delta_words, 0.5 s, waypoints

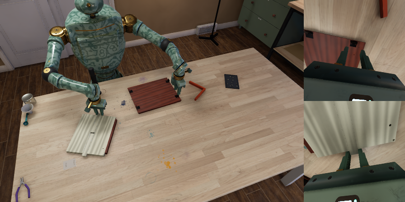R -348 1011 804, 0 100 0, -99 0 13, 24. L 155 957 951, 1 100 2, 34 2 -94, 36. Base. Camera 1030, -1 74 67, 100 1 0

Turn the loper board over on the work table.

R up 12 away 1 tipaway 0 close 7 B500500500
